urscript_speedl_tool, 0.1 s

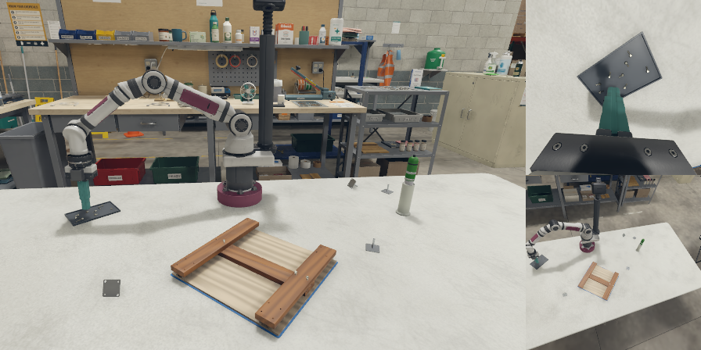R -572 477 926, -3 100 -6, 99 4 11, 0. Camera 1278, 1 36 93, 100 -2 0

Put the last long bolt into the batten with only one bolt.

speedl(in_tool([-0.022, -0.010, -0.006, -0.06, 0.09, -0.66]), a=5)
rq_move(255)
